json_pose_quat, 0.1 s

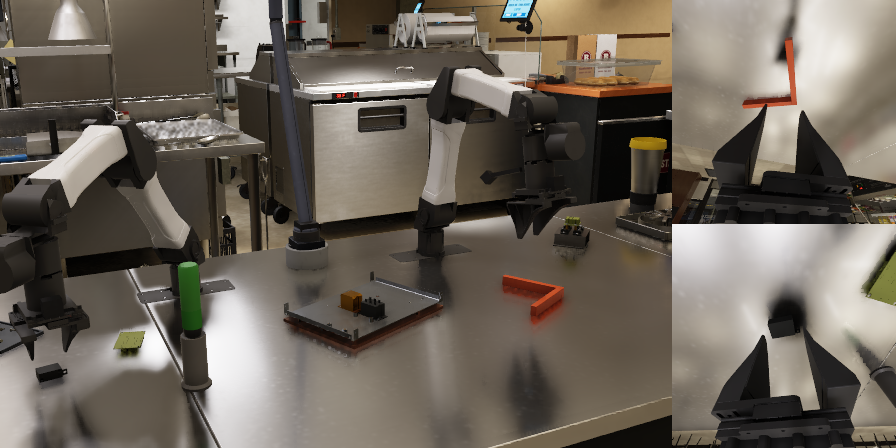R 351 -586 806, 1 1 -100, -17 99 1, 48. L 370 342 889, 18 2 -98, -14 99 -1, 43. Camera 1538 -589 1307, -89 38 -26, 40 92 -2
{"right": {"position": [0.351, -0.586, 0.806], "rotation": [0.005, -0.083, 0.997, 0.003], "gripper": 0.048}, "left": {"position": [0.370, 0.342, 0.889], "rotation": [0.089, -0.069, 0.994, 0.002], "gripper": 0.043}}

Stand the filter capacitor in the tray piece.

{"right": {"position": [0.351, -0.587, 0.803], "rotation": [0.005, -0.088, 0.996, 0.003]}, "left": {"position": [0.370, 0.342, 0.888]}}
